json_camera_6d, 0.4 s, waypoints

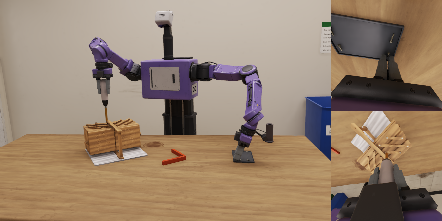R -326 -100 1611, 4 98 21, -99 0 15, 35. L 341 220 1454, -30 91 27, -20 22 -96, 8. Base. Camera 1324, -4 -98 -21
{"right": {"position": [-0.326, -0.100, 1.611], "rotation": [-0.146, 0.215, -0.966, -0.989, 0.003, 0.150], "gripper": 0.035}, "left": {"position": [0.341, 0.220, 1.454], "rotation": [0.934, 0.338, -0.113, -0.195, 0.220, -0.956], "gripper": 0.008}, "base": [0.000, 0.000, 0.000]}

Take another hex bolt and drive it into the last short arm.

{"right": {"position": [-0.326, -0.096, 1.613], "rotation": [-0.147, 0.214, -0.966, -0.989, 0.004, 0.151], "gripper": 0.001}, "left": {"position": [0.342, 0.226, 1.456], "rotation": [0.934, 0.339, -0.113, -0.195, 0.218, -0.956], "gripper": 0.009}, "base": [0.000, 0.000, 0.000]}
